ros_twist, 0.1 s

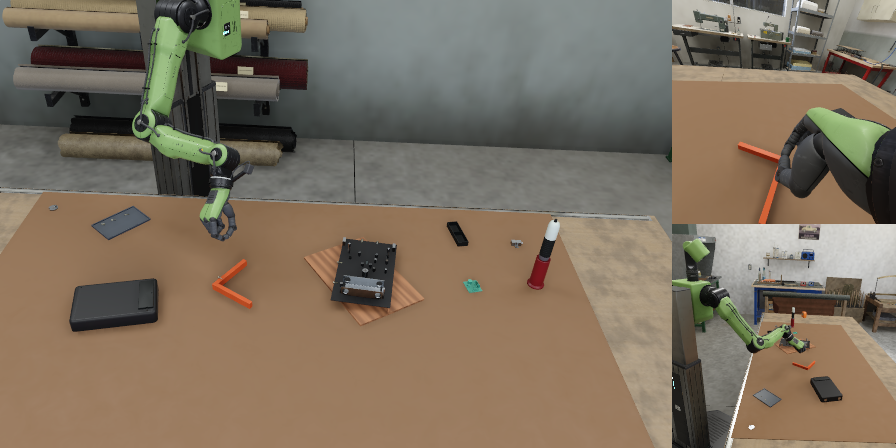R 502 -519 891, 40 -3 -92, -5 -100 0, 0, tips 18 39 106, 19 51 108, 7 45 63, -11 43 56. Base. Camera 1384 -1539 1953, -38 70 -60, 86 50 4

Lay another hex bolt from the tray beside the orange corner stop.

twist: {linear: {x: 0.009, y: 0.000, z: 0.141}, angular: {x: -0.21, y: -0.01, z: -0.08}}
gripper: {position: 0.000}
thumb: {thumb_x: 0.000, thumb_y: 0.000, thumb_z: 0.000}
index: {index_x: 0.000, index_y: 0.000, index_z: 0.000}
middle: {middle_x: 0.000, middle_y: 0.000, middle_z: 0.000}
ring: {ring_x: 0.000, ring_y: 0.000, ring_z: 0.000}
cmd_vel: {linear: {x: 0.000, y: 0.000}, angular: {z: 0.00}}
